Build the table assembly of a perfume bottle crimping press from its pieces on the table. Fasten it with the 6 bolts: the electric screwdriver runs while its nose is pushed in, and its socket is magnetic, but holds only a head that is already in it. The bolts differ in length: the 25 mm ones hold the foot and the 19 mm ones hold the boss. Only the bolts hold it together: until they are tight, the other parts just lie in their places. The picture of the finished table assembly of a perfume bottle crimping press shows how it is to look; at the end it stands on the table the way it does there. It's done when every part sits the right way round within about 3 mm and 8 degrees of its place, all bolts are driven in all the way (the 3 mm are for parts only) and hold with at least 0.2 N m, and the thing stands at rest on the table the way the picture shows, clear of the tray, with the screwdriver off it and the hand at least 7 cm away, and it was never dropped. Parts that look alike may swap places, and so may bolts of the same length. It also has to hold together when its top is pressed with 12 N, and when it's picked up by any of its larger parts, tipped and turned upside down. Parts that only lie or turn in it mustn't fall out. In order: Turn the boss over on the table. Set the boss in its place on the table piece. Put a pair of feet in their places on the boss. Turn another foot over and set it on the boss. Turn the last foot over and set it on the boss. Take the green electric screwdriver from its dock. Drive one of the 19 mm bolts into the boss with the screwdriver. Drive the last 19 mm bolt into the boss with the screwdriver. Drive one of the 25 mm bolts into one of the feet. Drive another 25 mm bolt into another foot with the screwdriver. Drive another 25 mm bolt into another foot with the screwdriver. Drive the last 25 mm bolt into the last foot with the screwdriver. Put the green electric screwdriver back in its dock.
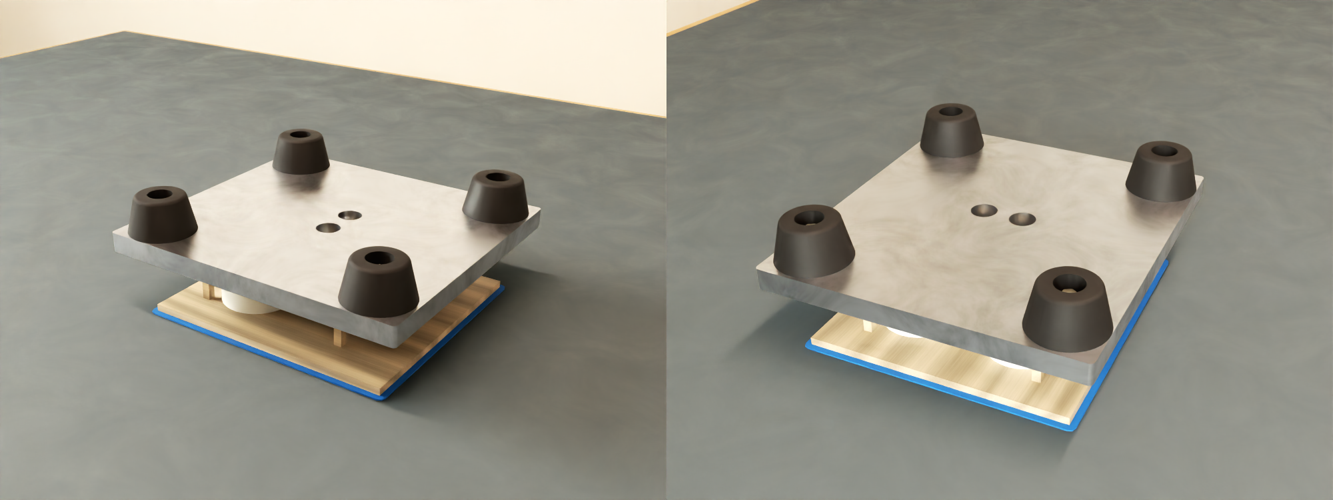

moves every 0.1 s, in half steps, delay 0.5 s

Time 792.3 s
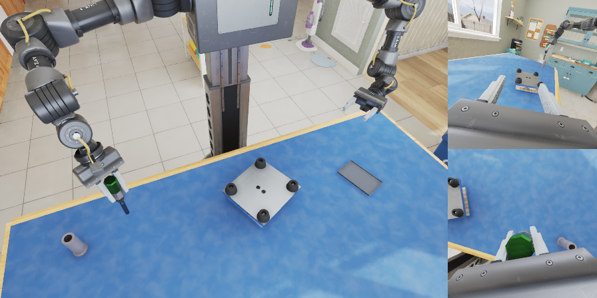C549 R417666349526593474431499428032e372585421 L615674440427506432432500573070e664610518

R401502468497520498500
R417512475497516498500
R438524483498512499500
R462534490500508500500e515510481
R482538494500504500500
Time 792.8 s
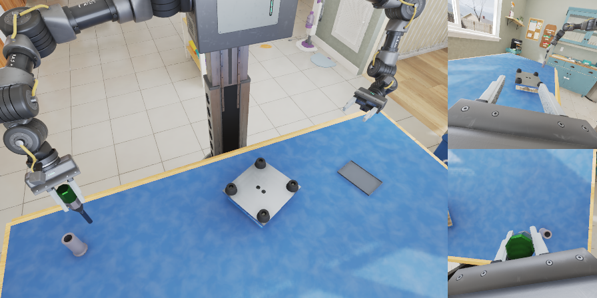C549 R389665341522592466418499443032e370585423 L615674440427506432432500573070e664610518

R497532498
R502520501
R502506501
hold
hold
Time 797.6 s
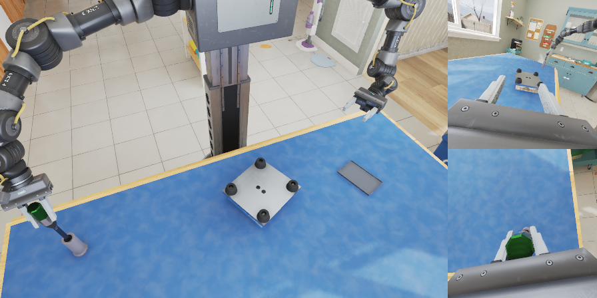C549 R372679335520591463412500453032e375592417 L615674440427506432432500573070e664610517

R499544502
R499530502
R501518503
R502508501
R499504502
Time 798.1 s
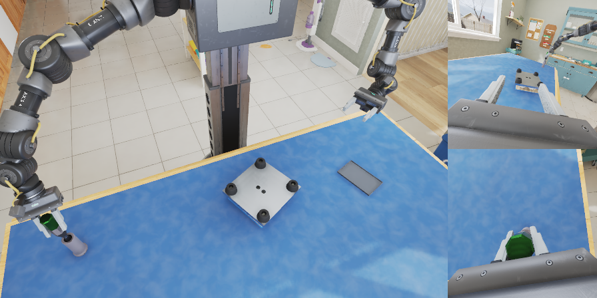C549 R372695336520591463412500453032e381601413 L615674440427506432432500573070e664610517

hold
hold
hold
hold
hold
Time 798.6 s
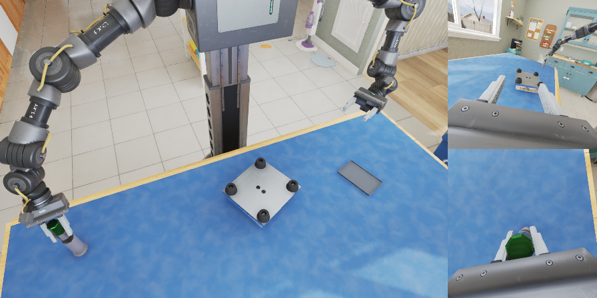C549 R372702336520591462412500453032e383605412 L615674440427506432432500573070e664610517

hold
hold
hold
hold
R501502503500500500537
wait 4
R501498498
hold
R499494502
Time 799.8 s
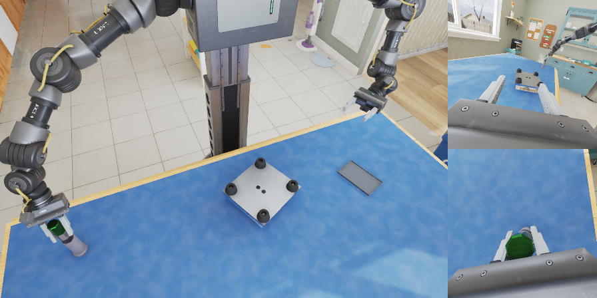C549 R372702336520590462412499453049e383606412 L615674440427506432432500573070e664610517

R497488505
R492474509
R490462513
R487450518
R488440521
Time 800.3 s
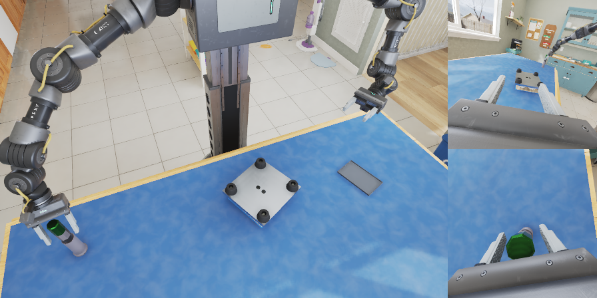C549 R372702336520590462412499453069e383605412 L615674440427506432432500573070e664610517

R486432524
R484430528
R484436528
R489446523
R491460520
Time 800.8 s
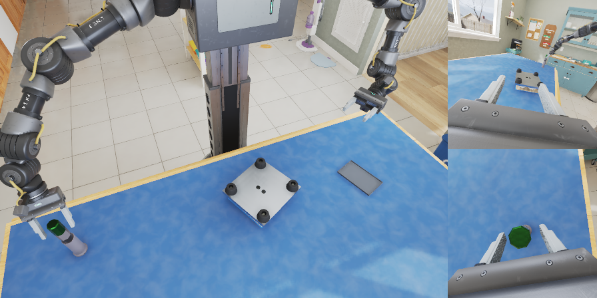C549 R370693339519590462412499453069e375597418 L615674440427506432432500573070e664610517

R495472513
R496486507
hold
hold
hold
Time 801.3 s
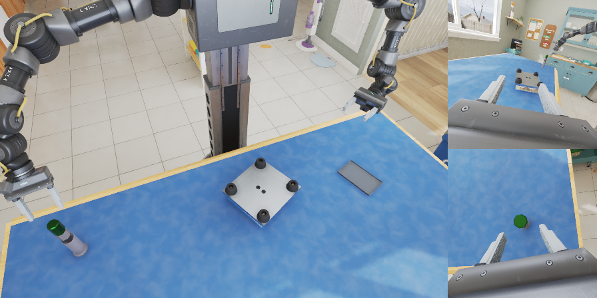C549 R366677346519590462412499453069e368588428 L615674440427506432432500573070e664610517

hold
hold
hold
hold
hold
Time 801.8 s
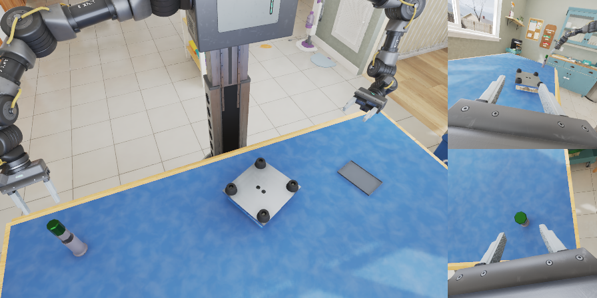C549 R366675347520590462412499453069e367587429 L615674440427506432432500573070e664610517

hold
hold
hold
hold
hold
